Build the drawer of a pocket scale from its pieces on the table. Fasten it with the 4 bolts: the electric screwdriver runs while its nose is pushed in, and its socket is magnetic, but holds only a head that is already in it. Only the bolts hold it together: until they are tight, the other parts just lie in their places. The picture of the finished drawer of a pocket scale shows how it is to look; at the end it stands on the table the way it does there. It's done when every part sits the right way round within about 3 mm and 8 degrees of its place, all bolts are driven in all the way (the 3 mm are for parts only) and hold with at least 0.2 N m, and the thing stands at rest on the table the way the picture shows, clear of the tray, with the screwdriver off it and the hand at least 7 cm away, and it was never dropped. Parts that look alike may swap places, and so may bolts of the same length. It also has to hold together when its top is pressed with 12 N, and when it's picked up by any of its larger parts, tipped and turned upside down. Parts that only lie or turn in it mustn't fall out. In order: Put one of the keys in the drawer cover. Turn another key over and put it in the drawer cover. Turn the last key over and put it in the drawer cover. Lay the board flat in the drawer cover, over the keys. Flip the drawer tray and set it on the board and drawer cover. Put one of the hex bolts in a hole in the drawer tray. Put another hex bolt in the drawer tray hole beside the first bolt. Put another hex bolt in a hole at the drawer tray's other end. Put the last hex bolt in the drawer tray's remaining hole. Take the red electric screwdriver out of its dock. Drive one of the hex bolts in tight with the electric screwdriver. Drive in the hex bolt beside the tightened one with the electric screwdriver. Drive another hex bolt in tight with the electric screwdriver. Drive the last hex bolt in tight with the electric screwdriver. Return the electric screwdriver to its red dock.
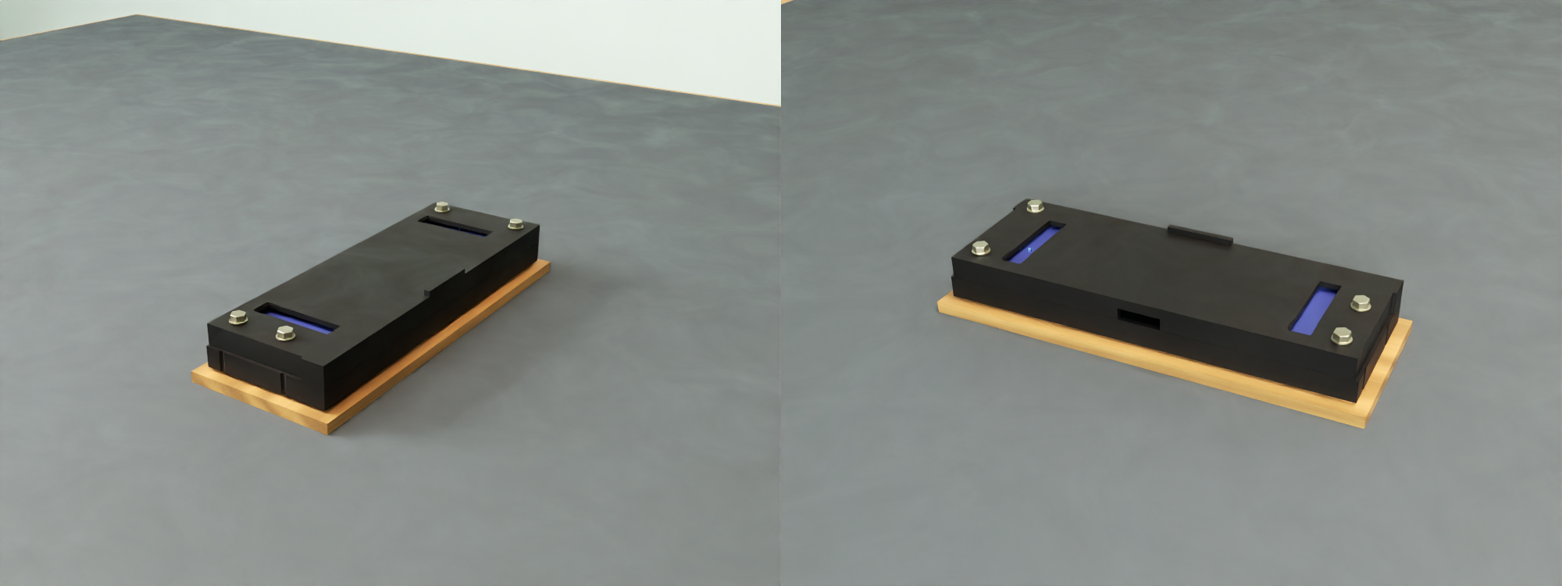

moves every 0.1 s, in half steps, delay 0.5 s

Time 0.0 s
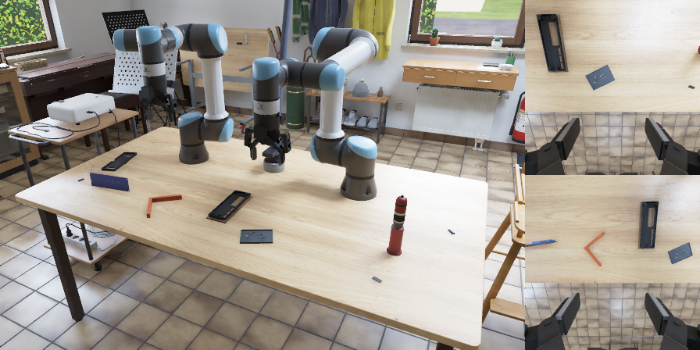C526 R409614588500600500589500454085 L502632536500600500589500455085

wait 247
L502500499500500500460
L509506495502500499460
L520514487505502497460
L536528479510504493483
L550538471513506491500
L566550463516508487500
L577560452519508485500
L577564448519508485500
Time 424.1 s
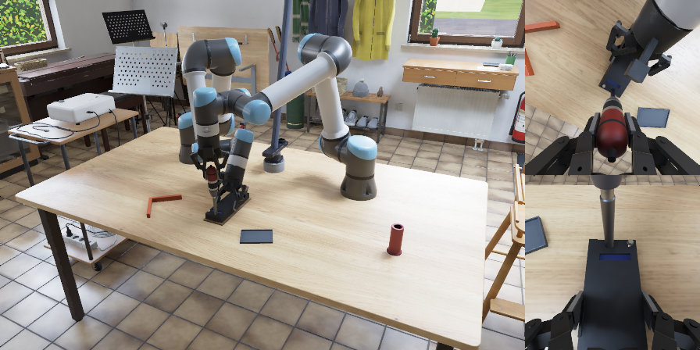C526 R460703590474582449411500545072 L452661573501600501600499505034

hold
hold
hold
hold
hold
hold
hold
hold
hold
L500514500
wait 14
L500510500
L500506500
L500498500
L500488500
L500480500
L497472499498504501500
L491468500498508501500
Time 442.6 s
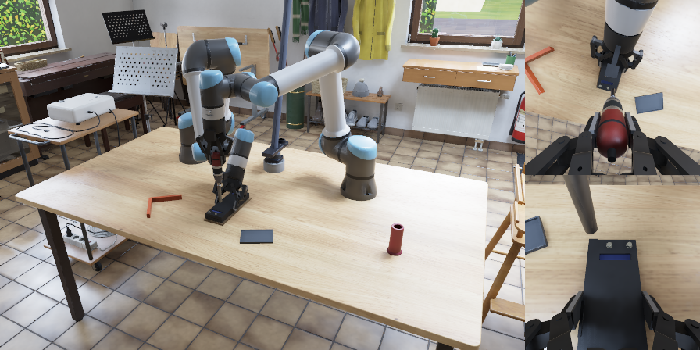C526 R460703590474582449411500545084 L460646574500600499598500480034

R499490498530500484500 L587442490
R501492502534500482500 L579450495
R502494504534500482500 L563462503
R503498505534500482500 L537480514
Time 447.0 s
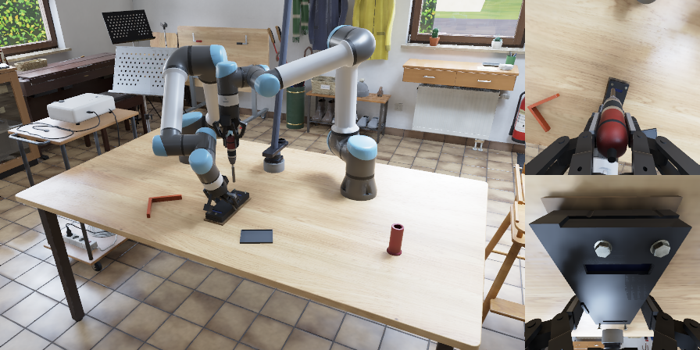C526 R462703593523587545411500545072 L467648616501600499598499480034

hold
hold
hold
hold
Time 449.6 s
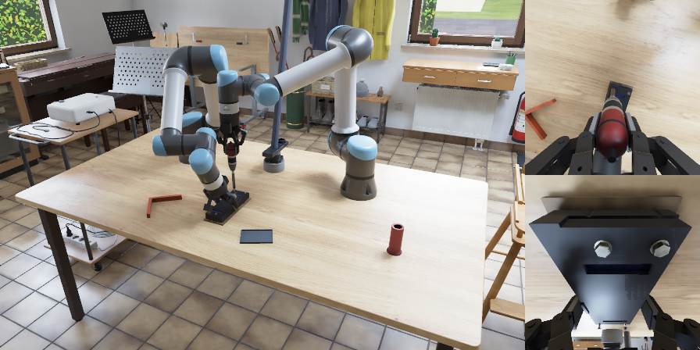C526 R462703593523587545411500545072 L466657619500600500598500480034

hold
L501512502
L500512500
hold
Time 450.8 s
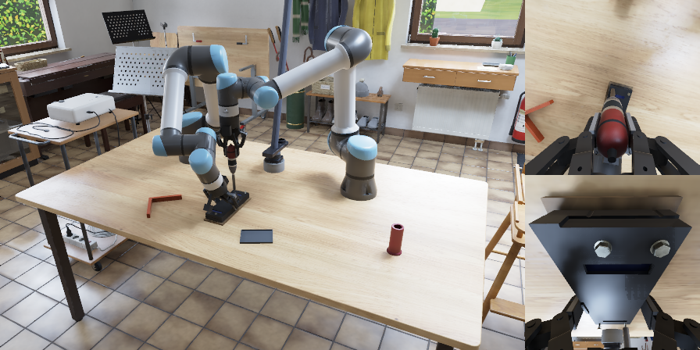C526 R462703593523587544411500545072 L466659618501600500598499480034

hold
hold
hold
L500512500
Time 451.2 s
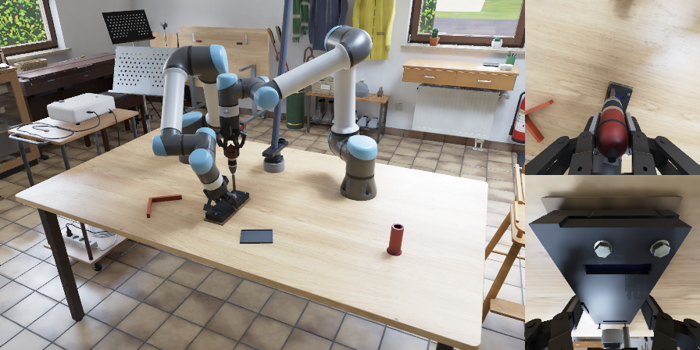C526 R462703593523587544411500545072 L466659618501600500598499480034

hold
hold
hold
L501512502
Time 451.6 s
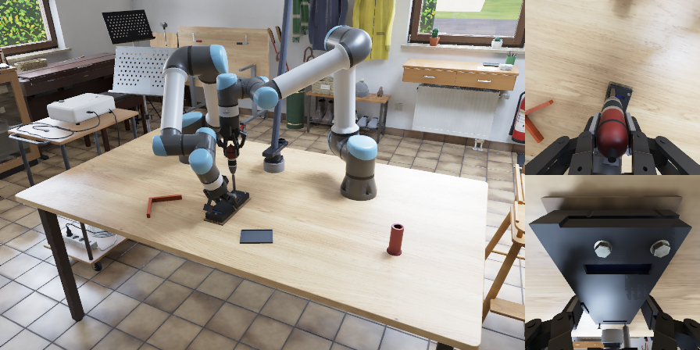C526 R462703593523587545411500545072 L466659618501600499598499480034

hold
L500512500
L498512501
hold
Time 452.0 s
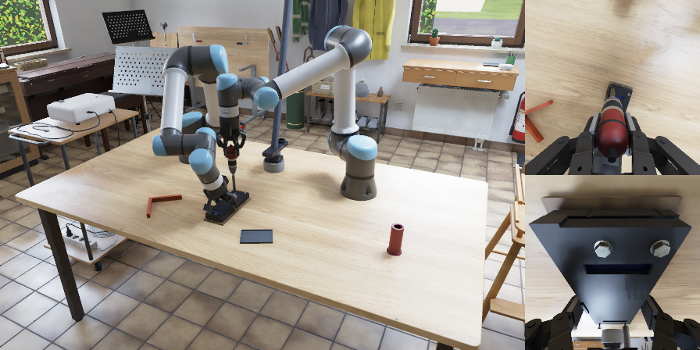C526 R462703593523587544411500545072 L466660618501600500598499480034

L500514500
hold
hold
hold
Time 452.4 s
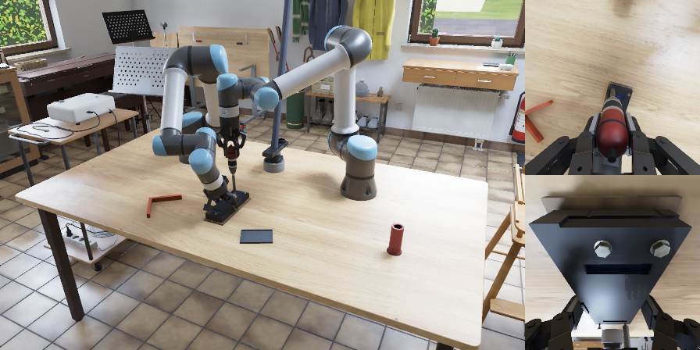C526 R462703593523587544411500545072 L466660618501600499598499480034

hold
hold
hold
hold
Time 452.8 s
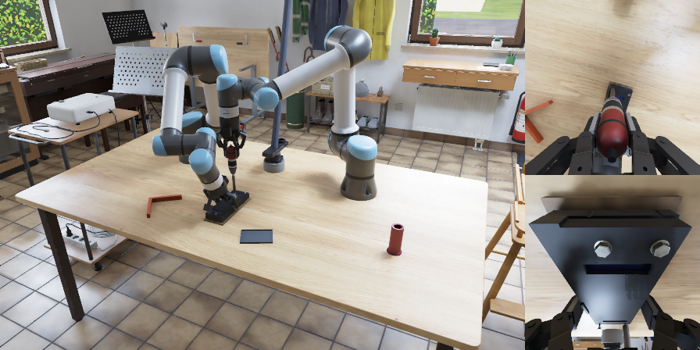C526 R462703593523587544411500545072 L466660618501600500598499480034

hold
L499512503
L500514500
hold
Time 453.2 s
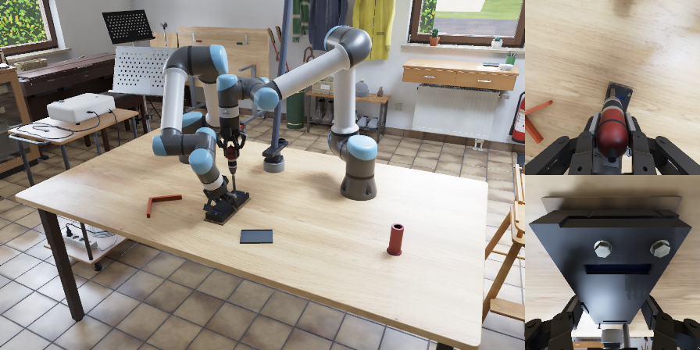C526 R462703593523587545411500545072 L466660618501600500598499480034

L500512500
hold
hold
hold
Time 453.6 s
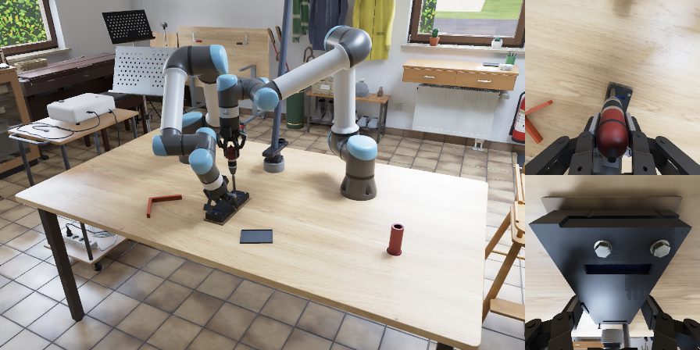C526 R462703593523587544411500545072 L466660618501600499598499480034

hold
hold
L498512501
hold
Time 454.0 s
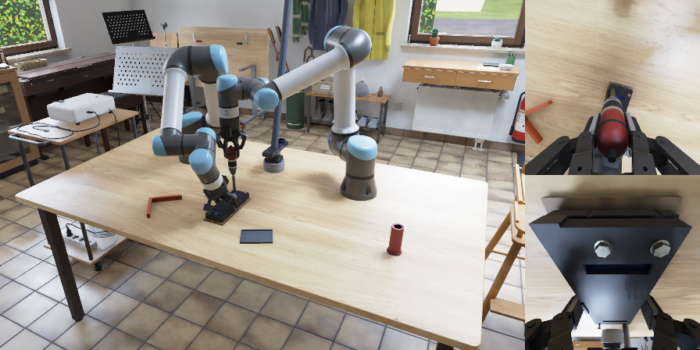C526 R462703593523587545411500545072 L466661618501600500598499480034

L501514502
hold
L500512500
hold
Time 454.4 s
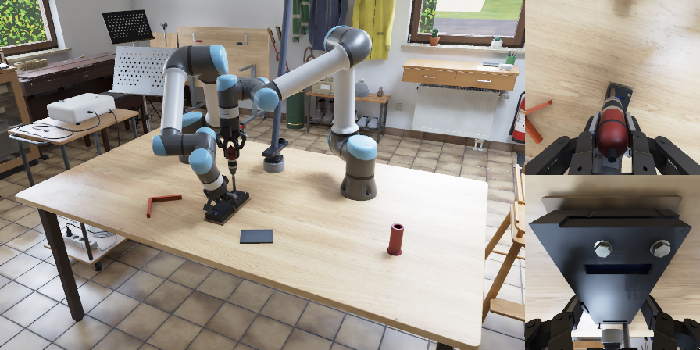C526 R462703593523587544411500545072 L466661618501600499598499480034

hold
hold
hold
hold
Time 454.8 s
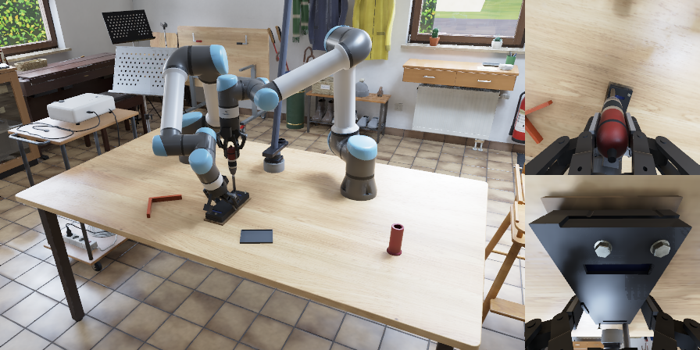C526 R462703593523587544411500545072 L466661618501600499598499480034

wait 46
L501508502
L501502502
L501494502
L500486500
L502478499
L508466494
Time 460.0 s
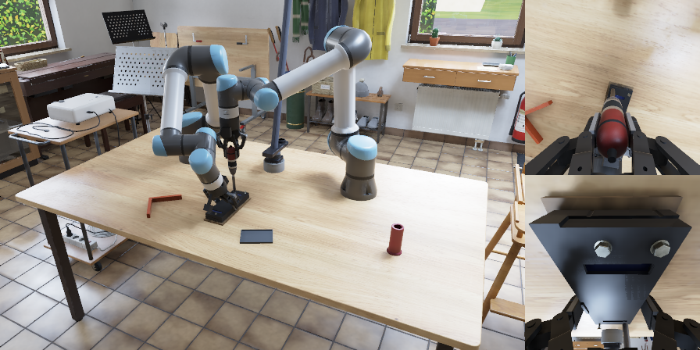C526 R462703593523587545411500545072 L466661618501600499598499480034

L522464486
L534466479
L541466476499500498500
L541470476
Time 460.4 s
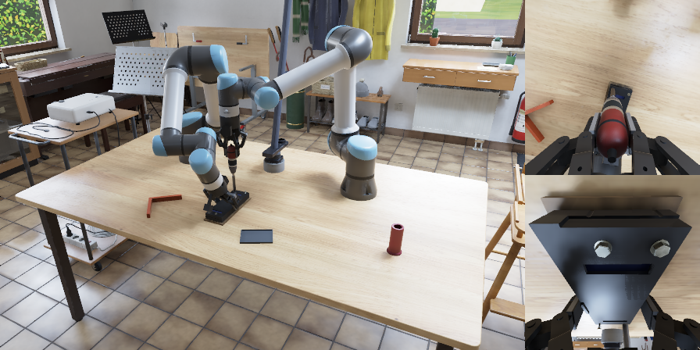C526 R462702593523587545411500545072 L467659618501600500598499480034

L533480480
L522488486
hold
hold
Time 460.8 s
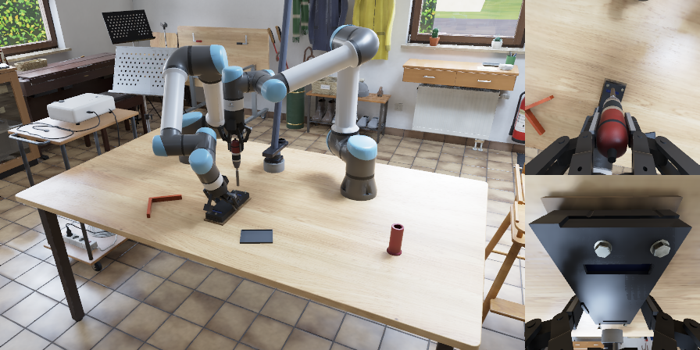C526 R462703593523587545411500545072 L472651615500600500598500480034

L500498500
hold
hold
hold
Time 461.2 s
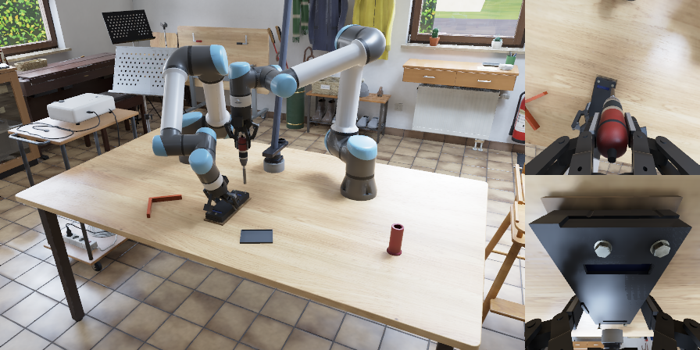C526 R462703593523587545411500545072 L478648611500600500598500480034

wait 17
L500504500
L499512503
L497522504
L497528504
L499528503
L499520503
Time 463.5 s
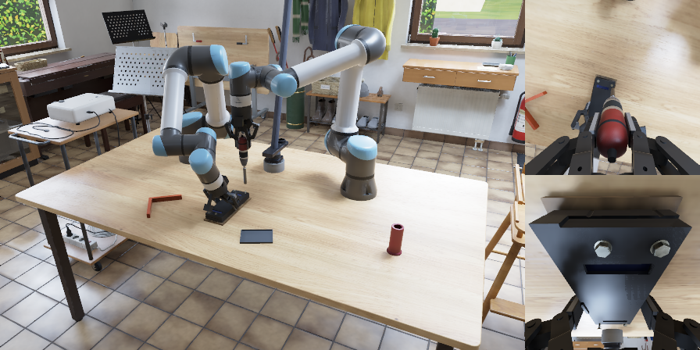C526 R462703593523587545411500545072 L478648611501600499598499480034

L499510503
L500502500
hold
L500498500
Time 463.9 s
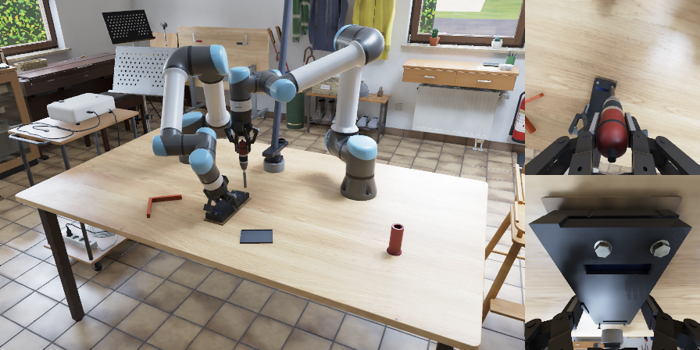C526 R462703593523587545411500545072 L478654612501600499598499480034

hold
hold
L500500500
L500504500
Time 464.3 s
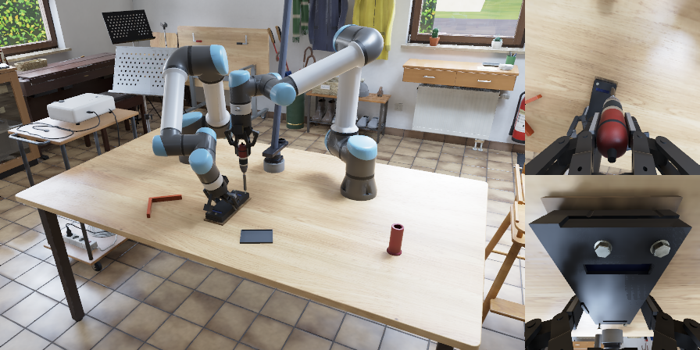C526 R462703593523587545411500545072 L478656612501600499598499480034

L500510500
L500512500
L500512500
L500512500
L500512500
hold
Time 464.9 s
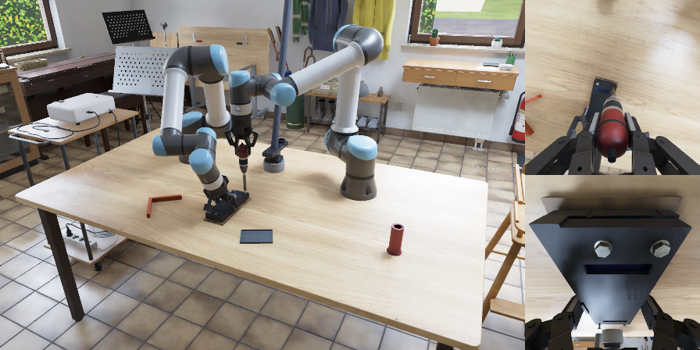C526 R462703593523587545411500545072 L478656612501600499598499480034

L504510498
L503512496
hold
hold
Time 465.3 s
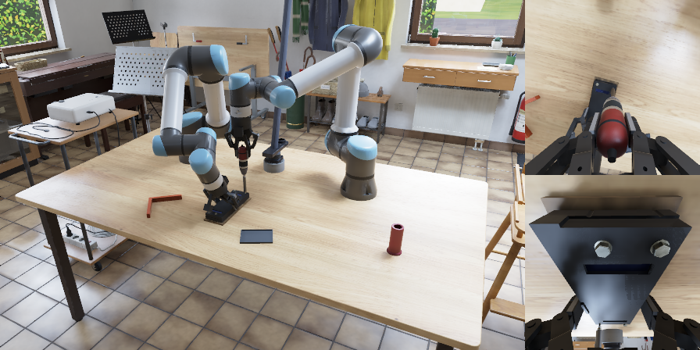C526 R462703593523587545411500545072 L478658612500600500598500480034

L502510499
L502510499
L502512499
hold
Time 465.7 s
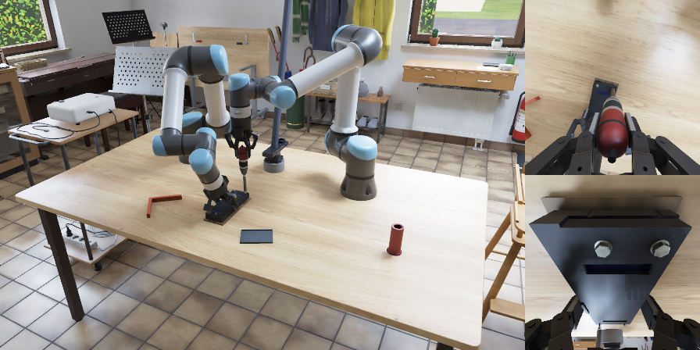C526 R462703593523587545411500545072 L478658612501600500598499480034

L500512500
hold
hold
L502512499
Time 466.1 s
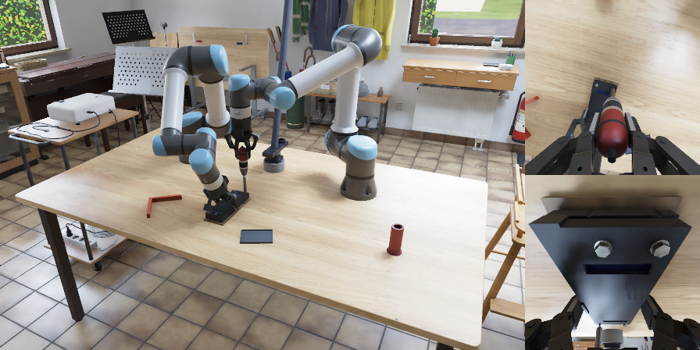C526 R462703593523587545411500545072 L478659612501600500598499480034

hold
hold
hold
hold
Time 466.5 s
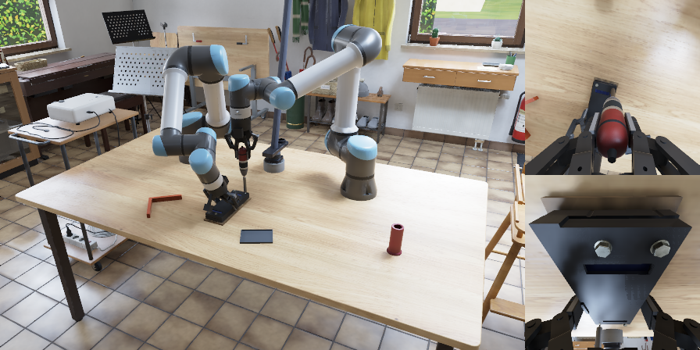C526 R462703593523587545411500545072 L478659612501600500598499480034

L500512500
hold
hold
L502512499
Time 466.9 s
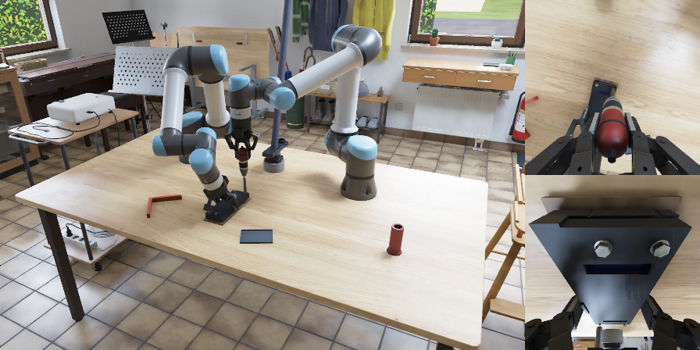C526 R462703593523587545411500545072 L478659612501600500598499480034

hold
L502514499
hold
hold
